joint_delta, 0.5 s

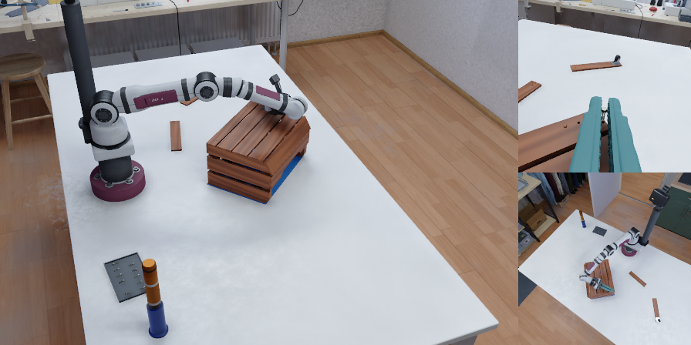R joints 14 73 40 14 132 11, 502 88 188, -18 93 -31, 98 20 1, 6. Camera -82 -1475 1144, 28 74 -61, 94 -35 2

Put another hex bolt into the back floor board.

R501505495499501499494
